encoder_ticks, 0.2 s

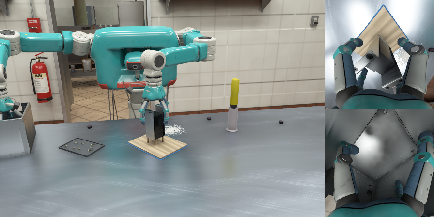R joints 68 85 -80 86 99 -72 92, 461 -519 834, 0 0 -100, 21 -98 0, 119, tips 0 -61 117, 92 0 112, 0 71 123, -94 0 110. L joints 88 22 -73 64 -92 88 -83, 538 45 872, -1 0 -100, -79 -61 1, 98, tips 0 57 123, 55 0 123, 0 -55 123, -55 0 123. Torso joints 379. Base. Camera 1452 -34 1229, -94 11 -33, 13 99 -2
2820,3016,1141,3028,3169,1234,3100,119,0,-61,117,92,0,112,0,71,123,-94,0,110,3051,2300,1217,2779,997,3052,1098,98,0,57,123,55,0,123,0,-55,123,-55,0,123,379,0,0,2048

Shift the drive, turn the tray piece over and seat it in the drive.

2819,3015,1139,3032,3167,1237,3106,126,0,-119,66,122,0,58,0,121,57,-121,0,58,3051,2301,1218,2779,997,3052,1097,91,0,53,123,50,0,123,0,-50,123,-50,0,123,379,0,0,2048
